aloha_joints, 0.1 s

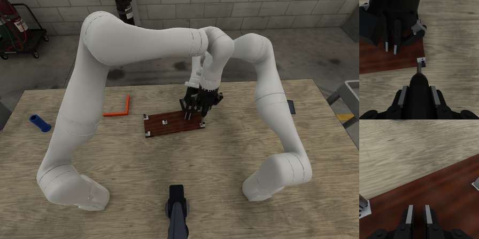R joints 5 73 -25 60 -8 91 141, 441 -79 39, -74 27 -61, 34 94 0, 13. L joints 46 43 -19 68 14 70 -64, 386 -143 180, 0 0 -100, -1 -100 0, 28. Camera -90 -4 813, 55 -3 -84, -5 -100 0
[0.804, 0.758, -0.325, 1.191, 0.237, 1.228, -1.119, 0.33, 0.083, 1.267, -0.441, 1.053, -0.142, 1.587, 2.453, 0.15]

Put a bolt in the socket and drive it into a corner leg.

[0.801, 0.754, -0.325, 1.193, 0.236, 1.228, -1.117, 0.00, 0.084, 1.268, -0.440, 1.057, -0.142, 1.579, 2.453, 0.15]
